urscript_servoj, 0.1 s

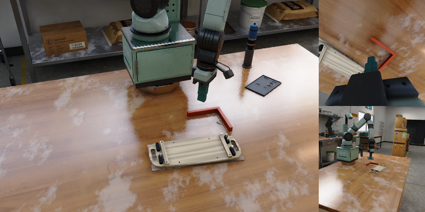R joints -47 41 -29 137 -111 -17 -85, 304 74 870, 1 -5 -100, -66 75 -5, 0. Camera 1178 -362 1541, -77 24 -59, 30 95 0
servoj([-0.8180, 0.7178, -0.5088, 2.3876, -1.9401, -0.2931, -1.4900])
rq_move(255)

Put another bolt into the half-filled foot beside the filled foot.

servoj([-0.9514, 0.7513, -0.5723, 2.3563, -2.0942, -0.3529, -1.2459])
